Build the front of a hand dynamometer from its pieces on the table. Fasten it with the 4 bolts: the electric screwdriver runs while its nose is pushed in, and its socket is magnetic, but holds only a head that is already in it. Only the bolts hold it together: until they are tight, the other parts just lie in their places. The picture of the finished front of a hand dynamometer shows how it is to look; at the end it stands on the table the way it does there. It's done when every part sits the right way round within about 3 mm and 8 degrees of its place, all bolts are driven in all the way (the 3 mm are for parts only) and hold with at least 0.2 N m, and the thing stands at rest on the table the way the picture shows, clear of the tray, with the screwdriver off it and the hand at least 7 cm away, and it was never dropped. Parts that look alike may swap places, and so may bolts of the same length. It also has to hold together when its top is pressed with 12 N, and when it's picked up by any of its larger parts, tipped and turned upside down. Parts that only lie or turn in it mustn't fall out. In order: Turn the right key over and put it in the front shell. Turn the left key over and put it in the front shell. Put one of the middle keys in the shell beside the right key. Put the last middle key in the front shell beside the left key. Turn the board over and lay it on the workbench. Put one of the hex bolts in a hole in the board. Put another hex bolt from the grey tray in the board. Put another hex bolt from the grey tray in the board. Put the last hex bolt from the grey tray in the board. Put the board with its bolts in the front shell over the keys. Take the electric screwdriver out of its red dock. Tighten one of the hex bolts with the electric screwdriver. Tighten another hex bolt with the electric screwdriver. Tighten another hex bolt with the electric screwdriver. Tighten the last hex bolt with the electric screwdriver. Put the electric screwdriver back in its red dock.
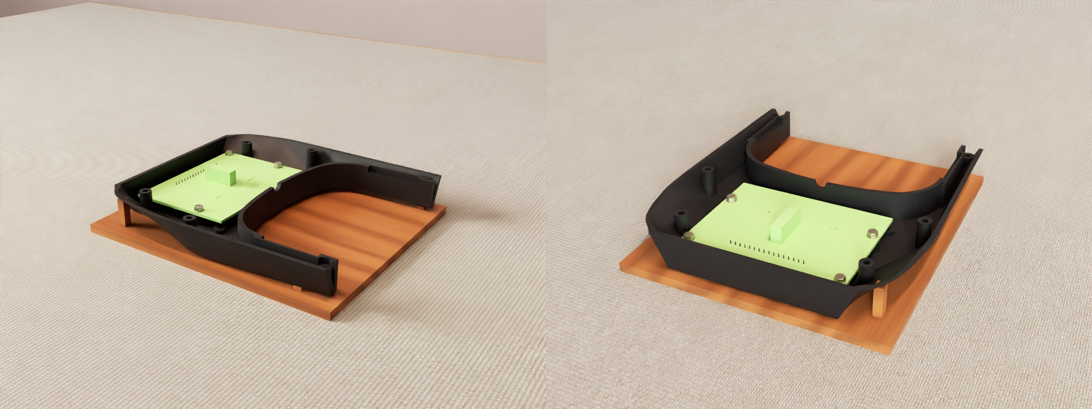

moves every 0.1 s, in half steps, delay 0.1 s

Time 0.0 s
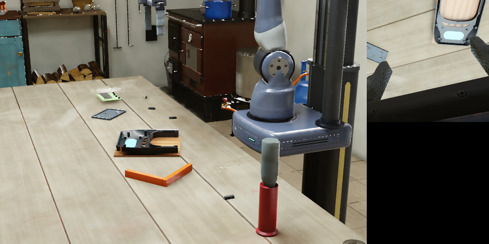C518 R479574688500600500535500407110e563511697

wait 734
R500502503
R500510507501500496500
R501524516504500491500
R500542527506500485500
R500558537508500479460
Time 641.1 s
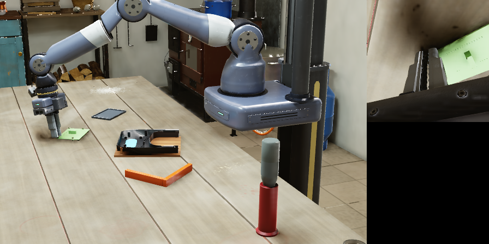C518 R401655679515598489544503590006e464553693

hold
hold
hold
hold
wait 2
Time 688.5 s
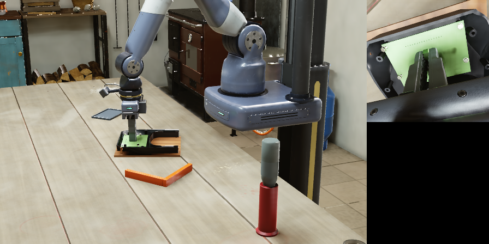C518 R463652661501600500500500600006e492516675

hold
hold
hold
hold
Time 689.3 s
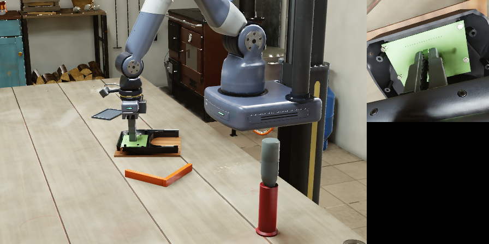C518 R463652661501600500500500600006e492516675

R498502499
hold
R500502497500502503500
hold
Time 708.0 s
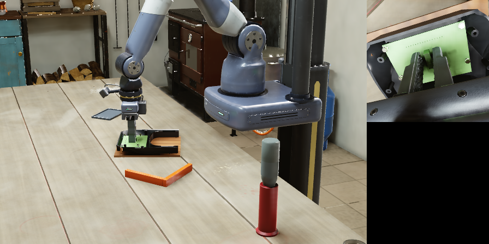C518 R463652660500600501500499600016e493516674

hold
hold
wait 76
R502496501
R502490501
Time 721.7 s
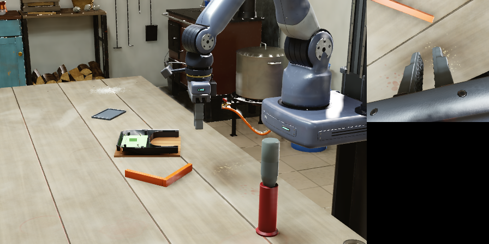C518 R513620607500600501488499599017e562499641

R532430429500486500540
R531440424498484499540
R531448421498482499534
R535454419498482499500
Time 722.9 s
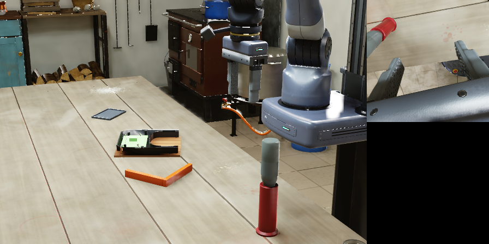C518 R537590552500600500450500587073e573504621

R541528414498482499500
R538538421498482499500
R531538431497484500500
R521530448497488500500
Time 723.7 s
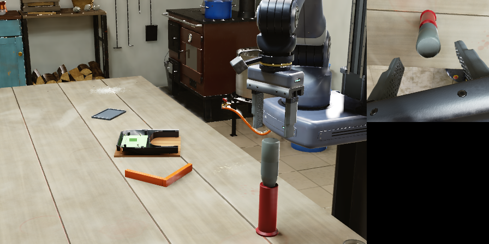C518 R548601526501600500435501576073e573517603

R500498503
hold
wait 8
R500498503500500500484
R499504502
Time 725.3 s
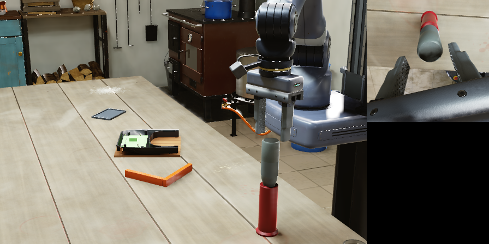C518 R547605526501600500435501576057e572519602

R499556502
R500554500
R500550500
R500536503
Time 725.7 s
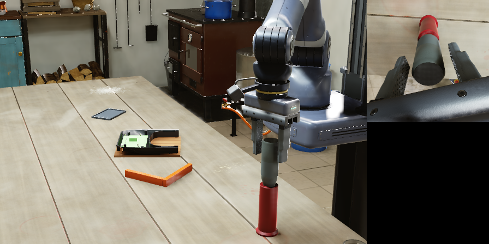C518 R546618526501600500435501576057e571523598

R502524504
hold
R502502501
R500498503499500502460
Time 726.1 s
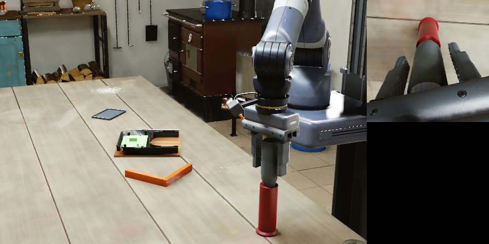C518 R547622526501600500435501576057e570524598

R500498503500500500460
R500498503500500500460
R499498502500500500460
R502498501500500500490
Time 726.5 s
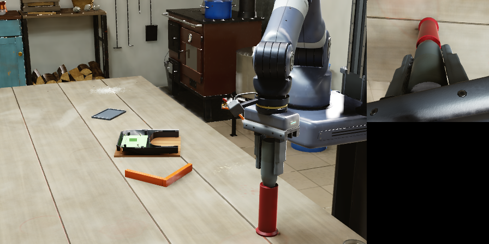C518 R547622526500600500435500576037e570524598

R502498501500500500490
R502498501500500500490
hold
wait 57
R502490501
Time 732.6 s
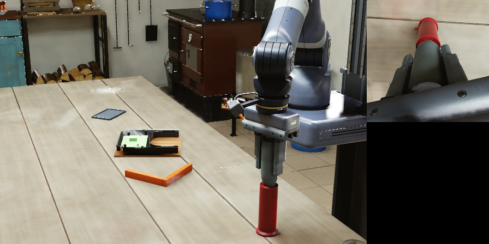C518 R547622526500600500435500576037e571524597

R502480501
R502462501
R500446503
R499434502
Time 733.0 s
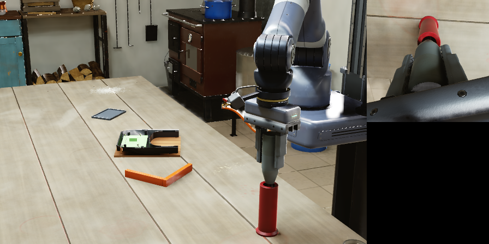C518 R547613526501600500435500576037e571522599

R497426500
R499428502
R499428504
R498434513499504502500
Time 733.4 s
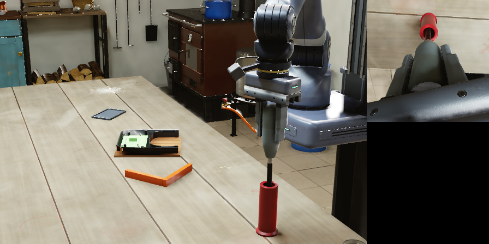C518 R546598526500600500435500576037e572517603

R491440523499508502500
R480452540498516503500
R472466559498524503500
R464482576496532505500
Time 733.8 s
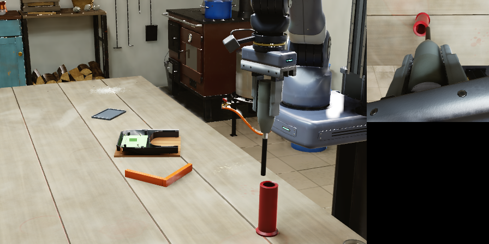C518 R543590534498600498444500583037e573510612

R459492589497538508500
R458496595497538508500
R456498594495538506500
R455502591495538506500
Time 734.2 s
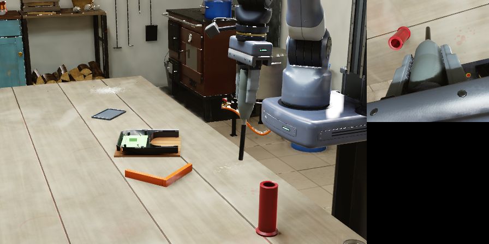C518 R533590553493600496470501595037e574501626

R453504592495540506500
R454506590494540505500
R452508589494538505500
R455510589494538505500
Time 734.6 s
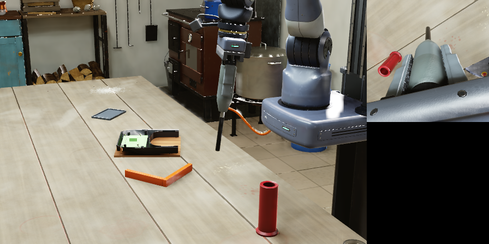C518 R522592575486599494503506600037e574496638

R455510589491538506500
R457506590491538506500
R455506591491538506500
R457508593492538504500
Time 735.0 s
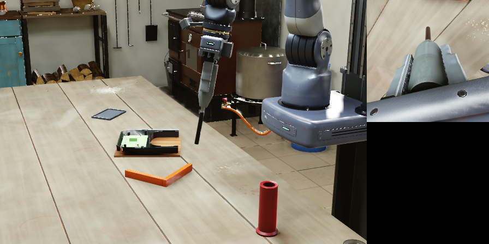C518 R513594592481598492528513595037e576493648

R456508594492538504500
R457510593489538505500
R459516594489538505500
R456520597489536505500
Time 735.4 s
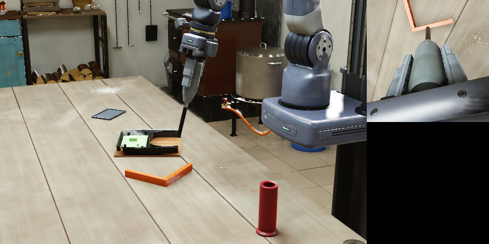C518 R502598615475596490556522580037e576492654

R453520595488536503500
R454522593488538503500
R455524591488536503500
R455526589488536503500
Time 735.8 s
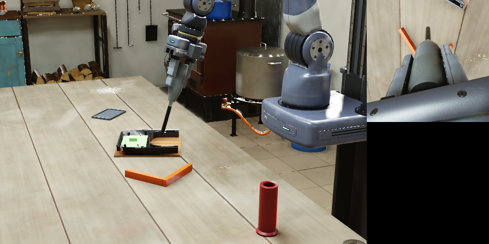C518 R492604635470595488575531559037e572493659

R455528586488536503500
R456528577488532503500
R462526569489528502500
R472520552492520501500
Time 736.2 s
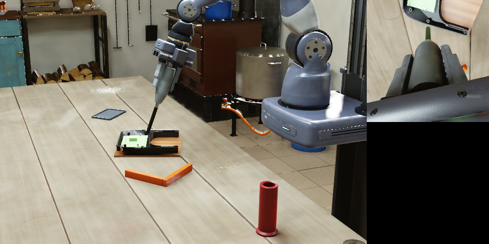C518 R484609650466593487585536539037e564495662

R482510534496512502500
R491502519499508502500
hold
R502498501499500502500
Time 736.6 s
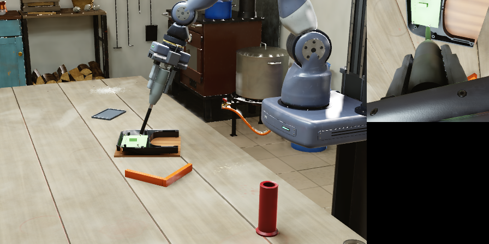C518 R482611655465593488587537533037e561496664

hold
hold
hold
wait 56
R500500500
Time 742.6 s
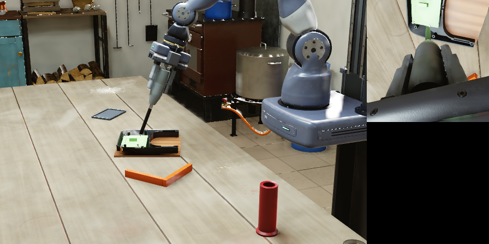C518 R482611655464593487587538533037e561496664

R500504500
R498510499
R497516498
R497518498
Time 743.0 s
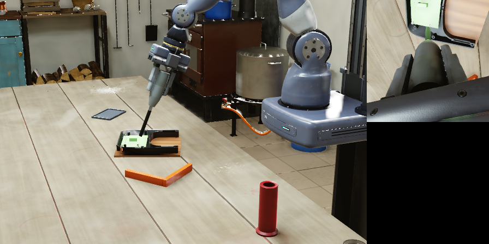C518 R481615654464593487587538533037e559497664

R497518498
R497514498
R497508498
R498504499
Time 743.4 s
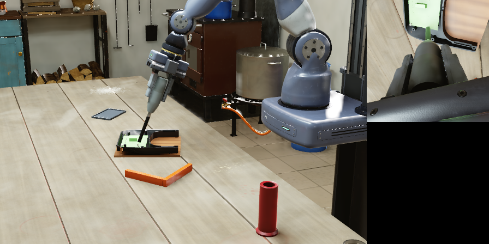C518 R480618654464593487587538533037e555498663

R500504500
R502502501
R502500501
R500500500
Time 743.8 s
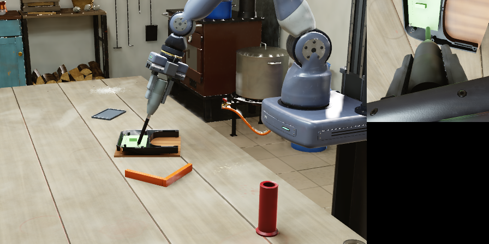C518 R480619654464593487587538533037e554499663

R496498499
R494496498501500496500
R492494497503500492500
R489492495504500488500
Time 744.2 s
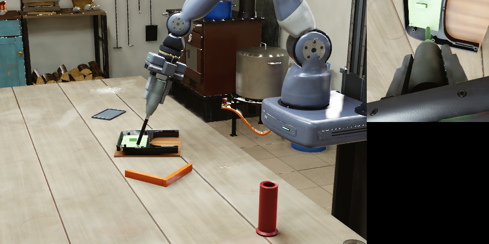C518 R479619653467594488588535533037e553499663

R483490493506500485500
R480492493507500480500
R478492493507500480500
R478494493507500480500
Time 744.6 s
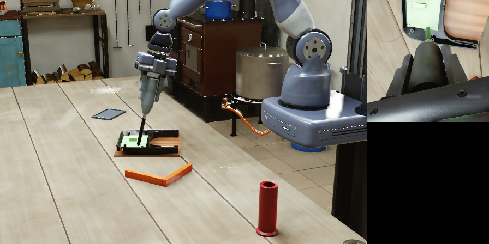C518 R474617651481598493592520535037e548502661

R478496493509500481500
R478496493507500483500
R480498493506500485500
R485498494505500489500
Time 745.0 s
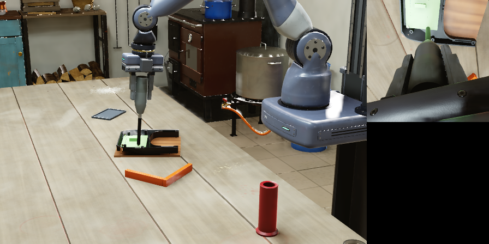C518 R470616650495600498593505535037e540508659

R491498496503500492500
R495496496501500496500
hold
hold
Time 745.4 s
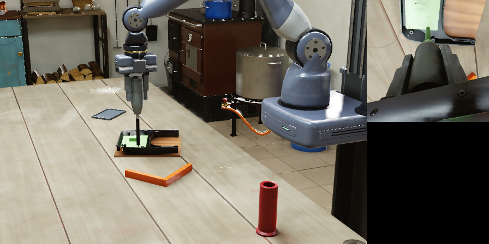C518 R468617649500600500594500535037e537510658

hold
hold
hold
hold
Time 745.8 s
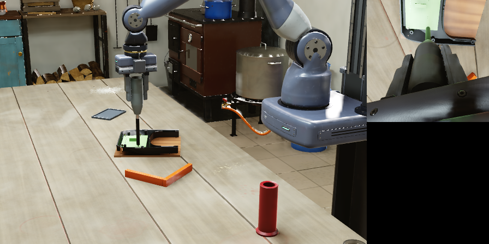C518 R468617649500600500594500535037e537510658

hold
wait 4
R502498501
R500500500
R500502500
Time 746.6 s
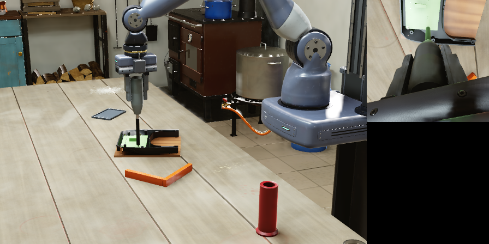C518 R468617649500600500594500535037e537510658

R500502500
R500504500
R500506500
R500506500
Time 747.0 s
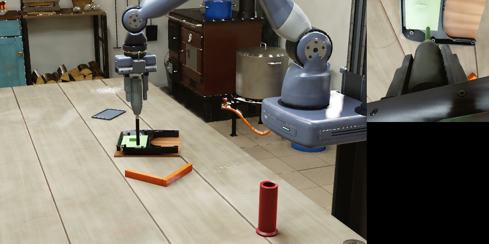C518 R468617649500600500594500535037e536510658

R500506500
R502508501
hold
R503508500
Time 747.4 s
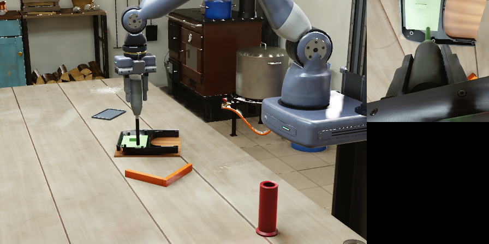C518 R468617649500600500594500535037e536510658

hold
hold
hold
hold
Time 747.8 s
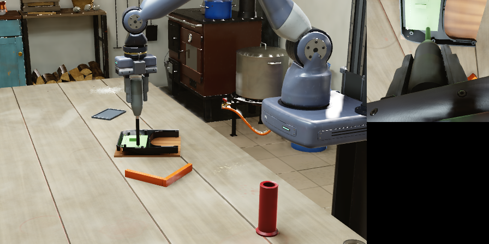C518 R468618649500600500594500535037e536510658

hold
hold
R503508500
hold
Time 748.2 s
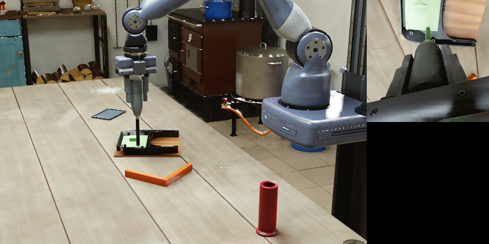C518 R468618649500600500594500535037e536510658

R500508500
hold
hold
hold
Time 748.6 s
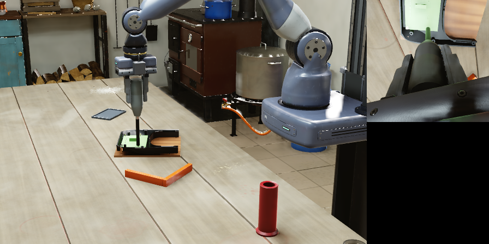C518 R468618649500600500594500535037e536511658

R502508501
hold
hold
hold
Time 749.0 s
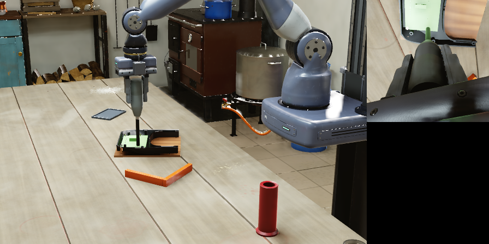C518 R468618649500600500594500535037e536511658

R502508501
hold
hold
hold
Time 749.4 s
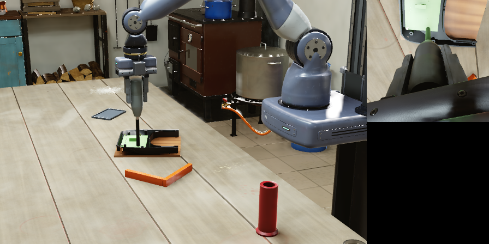C518 R468618649500600500594500535037e536511658

hold
hold
hold
hold
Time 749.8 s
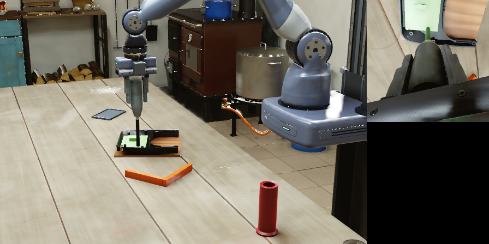C518 R468618649500600500594500535037e536511658

hold
hold
hold
hold
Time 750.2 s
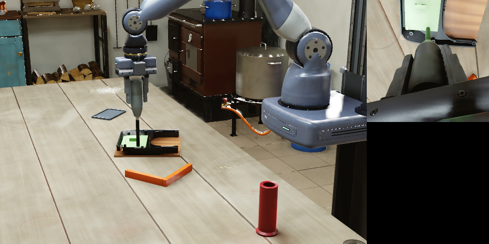C518 R468618649500600500594500535037e536511658

hold
R502508501
hold
hold
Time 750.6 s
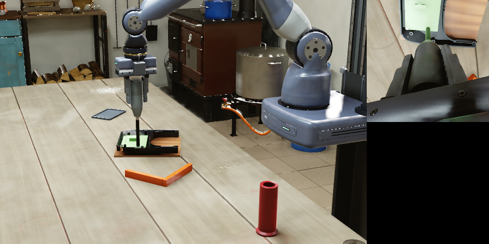C518 R468619649500600500594500535037e536511658

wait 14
R502506501
R503504500
R501502498
R501500498
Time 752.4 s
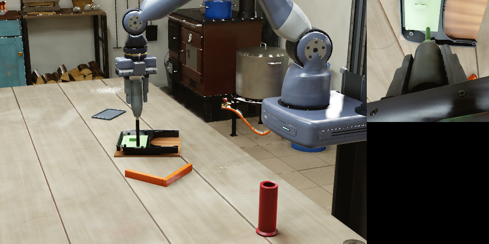C518 R468618649499600500594501535037e536510658

R502498497502500501500
R503498492505500504500
R506500485511500505500
R507500478517500507500
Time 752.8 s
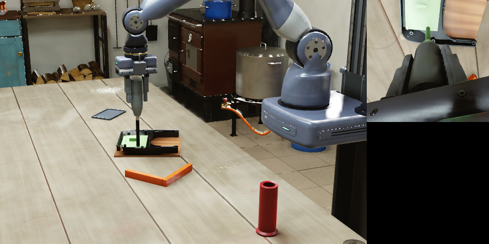C518 R468618647498600505594500535037e537510656

R507502473520500510500
R510504473519500509500
R510504473519500509500
R510504473519500509500
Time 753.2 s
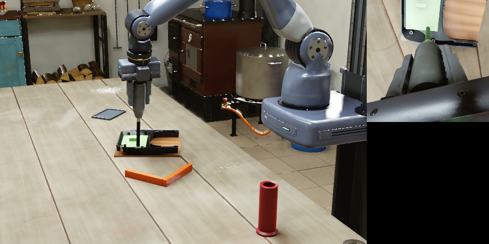C518 R470618642493598520594500535037e539510648

R510504473519498509500
R511506475519498509500
R508506479515500506500
R506504485511500505500
